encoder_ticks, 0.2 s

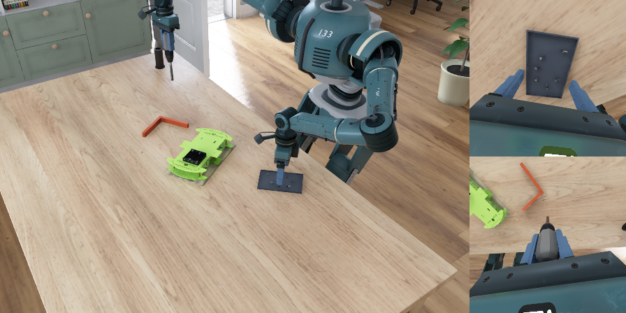R joints 131 69 -124 90 -74 94 10, 445 -430 290, 0 5 -100, 14 -99 -5, 31. L joints 78 48 -104 123 -110 75 31, 343 168 46, 0 0 -100, -74 -68 0, 90. Torso joints 375. Base. Camera 1107 1067 1017, -43 -67 -61, -84 54 0
3541,2829,639,3072,1212,3121,2161,31,2933,2595,859,3443,793,2903,2398,90,375,0,0,2048

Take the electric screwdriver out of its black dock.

3535,2812,643,3131,1264,3078,2301,0,2955,2599,844,3452,803,2897,2214,55,378,0,0,2048
